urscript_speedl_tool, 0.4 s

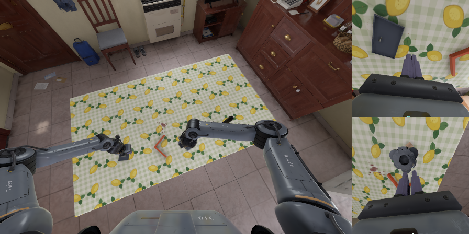R 55 801 121, -6 100 7, 58 9 -81, 11. L -341 908 77, 11 99 -5, 96 -9 27, 2. Base. Head 0 69. Camera 984, 0 93 36, 100 0 0

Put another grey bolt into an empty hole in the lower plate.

speedl(in_tool([0.003, -0.015, -0.028, 0.09, -0.13, -0.69]), a=5) # right
rq_move(211) # right
speedl(in_tool([-0.012, 0.192, -0.054, -0.20, -0.38, -0.53]), a=5) # left
rq_move(255) # left
set_base([0.000, 0.000, 0.000])
set_head([0.00, 0.00])
